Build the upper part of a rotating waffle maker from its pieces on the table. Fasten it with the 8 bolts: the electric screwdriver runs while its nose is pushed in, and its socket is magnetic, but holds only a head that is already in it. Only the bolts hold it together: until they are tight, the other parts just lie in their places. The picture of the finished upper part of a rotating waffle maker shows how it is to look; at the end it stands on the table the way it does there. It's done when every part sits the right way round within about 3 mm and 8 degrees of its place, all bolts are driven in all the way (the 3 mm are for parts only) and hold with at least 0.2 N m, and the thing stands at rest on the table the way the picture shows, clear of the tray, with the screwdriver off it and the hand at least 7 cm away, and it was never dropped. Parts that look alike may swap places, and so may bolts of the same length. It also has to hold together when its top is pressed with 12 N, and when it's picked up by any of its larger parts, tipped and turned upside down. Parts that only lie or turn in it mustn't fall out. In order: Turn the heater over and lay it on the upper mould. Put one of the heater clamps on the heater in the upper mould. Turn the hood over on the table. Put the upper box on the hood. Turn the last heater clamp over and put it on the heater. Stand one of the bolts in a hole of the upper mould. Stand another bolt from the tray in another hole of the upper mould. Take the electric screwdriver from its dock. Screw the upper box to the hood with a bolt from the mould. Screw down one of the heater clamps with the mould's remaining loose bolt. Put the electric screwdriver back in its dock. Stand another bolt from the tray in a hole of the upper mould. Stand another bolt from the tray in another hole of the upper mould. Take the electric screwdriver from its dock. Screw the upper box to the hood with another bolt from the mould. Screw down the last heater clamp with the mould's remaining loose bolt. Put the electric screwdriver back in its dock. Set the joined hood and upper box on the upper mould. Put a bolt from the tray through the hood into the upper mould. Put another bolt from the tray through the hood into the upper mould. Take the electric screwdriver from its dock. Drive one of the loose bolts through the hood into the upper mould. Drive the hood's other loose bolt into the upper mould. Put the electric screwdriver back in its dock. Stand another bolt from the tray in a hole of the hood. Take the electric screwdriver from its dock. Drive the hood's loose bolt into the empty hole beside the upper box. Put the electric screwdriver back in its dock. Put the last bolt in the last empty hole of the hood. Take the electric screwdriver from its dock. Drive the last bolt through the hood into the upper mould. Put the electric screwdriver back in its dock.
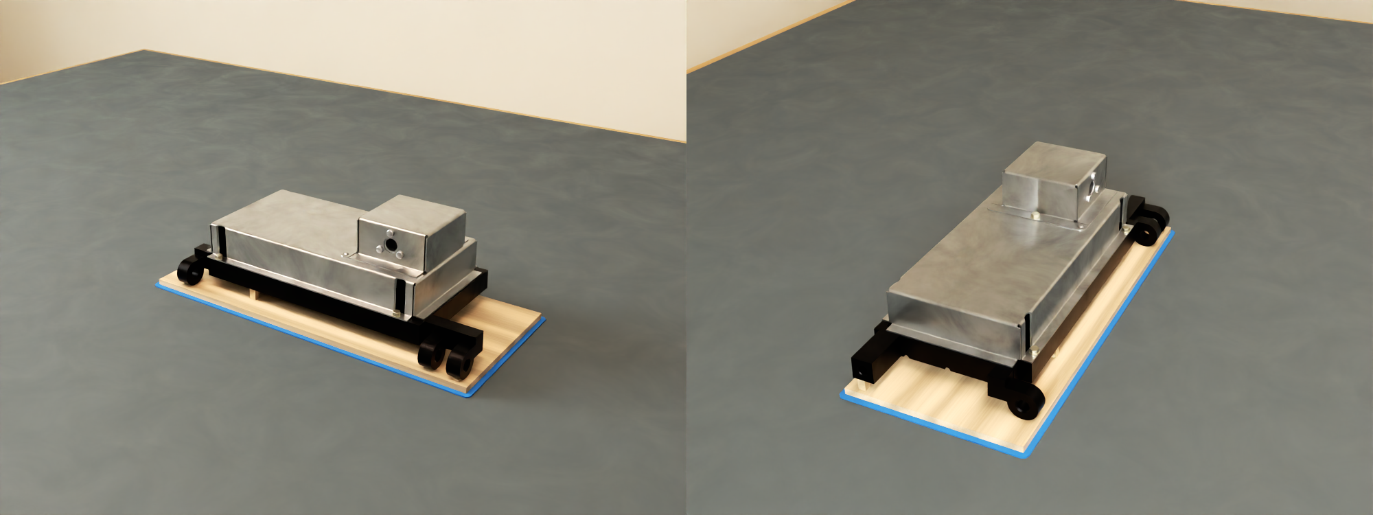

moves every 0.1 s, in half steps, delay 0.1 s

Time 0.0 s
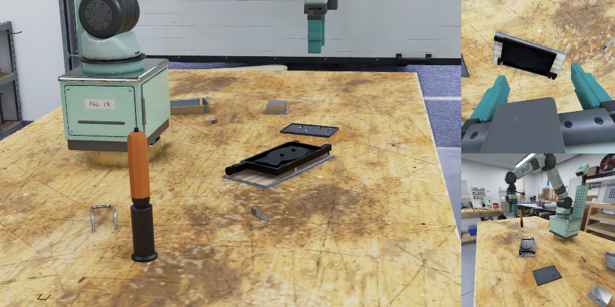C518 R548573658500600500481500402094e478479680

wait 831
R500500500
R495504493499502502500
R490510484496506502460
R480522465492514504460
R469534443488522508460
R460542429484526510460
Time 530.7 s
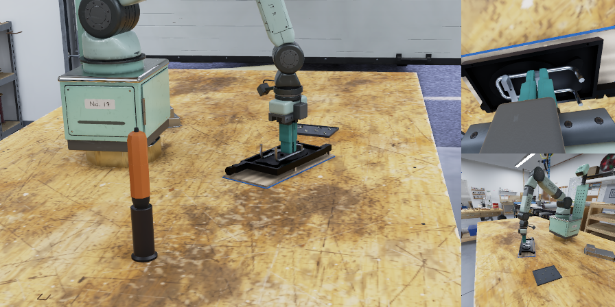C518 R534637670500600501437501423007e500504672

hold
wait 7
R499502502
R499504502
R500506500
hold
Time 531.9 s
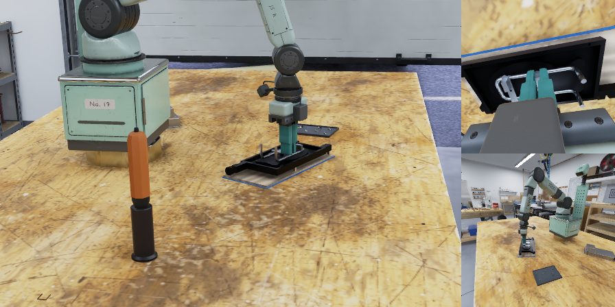C518 R534638671501600501437501423007e500505672

hold
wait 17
R500500500500500500514
R500500500500500500511
hold
hold
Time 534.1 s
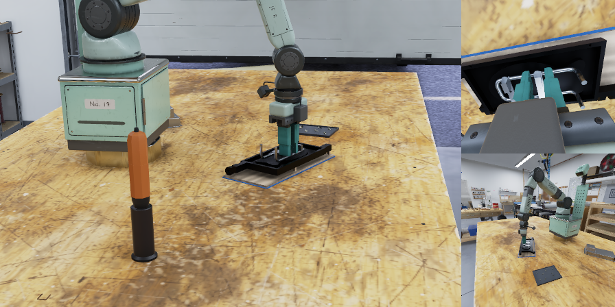C518 R534638670501600501437501423017e501505672

hold
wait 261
R499496502
R499490504
R503480513498502499500
R506468528498506499500
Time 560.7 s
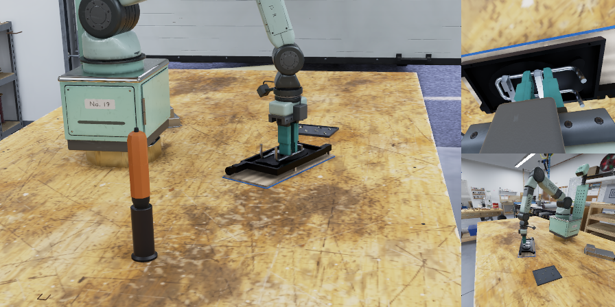C518 R534637671501600501437501423018e500503673

R511462550496510499500
R517462571494514498500
R521468587494516498540
R522476599493516496540
R521484600493516496540
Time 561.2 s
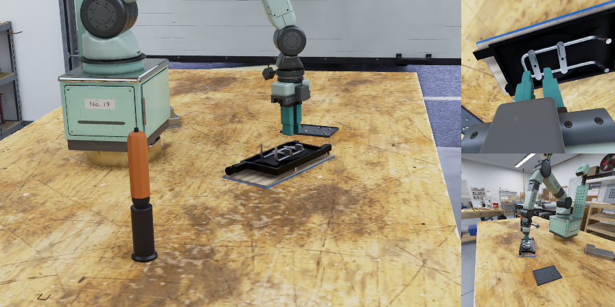C518 R538628691503600495427499431022e499497694

R523488602493518496540
R523492602493518496540
R521494603493516496540
R521494603493516496529
R520496605492518494500
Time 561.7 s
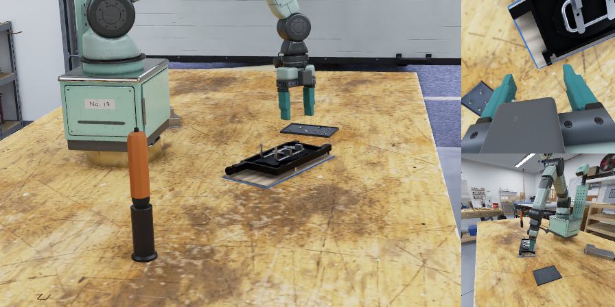C518 R544625715504599489418497442086e497499720

R520500602492516494500
R520502605494516495500
R520504602494516495500
R521508603494516495500
R522512599494516492500
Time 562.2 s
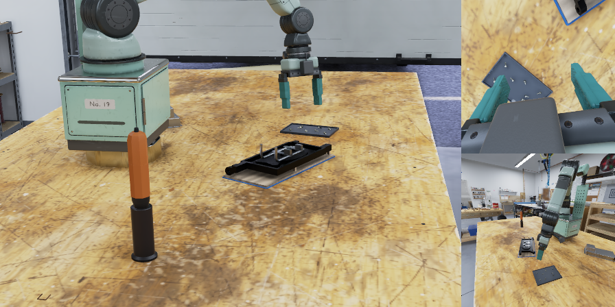C518 R549626742506598481410497456094e493509742

R522518593494516492500e493556556
R519518578495514493500
R514516553497508497500
R507510532498504499500
R504506514
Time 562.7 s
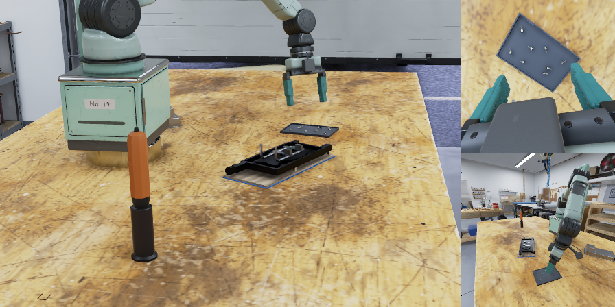C518 R554630762508597476406499467094e492521752

hold
hold
hold
hold
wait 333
R501498496495500496500
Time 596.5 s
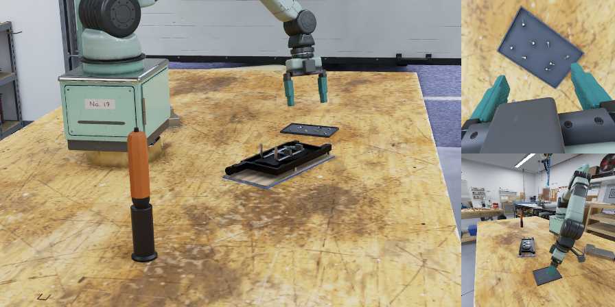C518 R555630763508597476406500467094e492521752

R505494488491498495460
R511492478482496490460
R519490467475494487460
R525492461469492485460
R528494456464492484460
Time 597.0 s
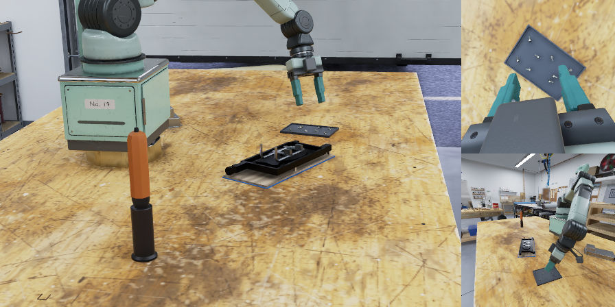C518 R559628755519588457407502462038e488524758

R527502455461492484466
R527504455461492484500
R524510458466492485500
R520516462469494487500
R516518474476496491500
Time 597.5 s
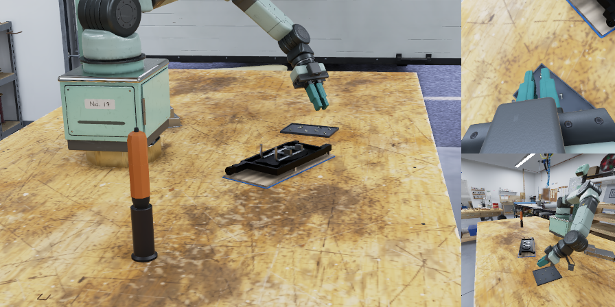C518 R565630744532568434410500456011e484538767

R510518485482498493500
R505510494491498495500
hold
hold
hold
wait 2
